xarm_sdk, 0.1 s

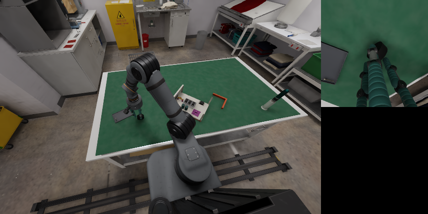R 492 220 57, 0 0 -100, -2 -100 0, 42. Base. Camera 12 153 773, 58 -13 -80, -22 -98 0
arm.set_servo_cartesian([491.8, 220.1, 57.1, 179.9, 0.2, -1.0])
arm.set_gripper_position(281)
base.move(0.0, 0.0, 0.0)

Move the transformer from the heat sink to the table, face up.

arm.set_servo_cartesian([491.3, 220.2, 57.6, 179.8, 0.2, -1.0])
arm.set_gripper_position(277)
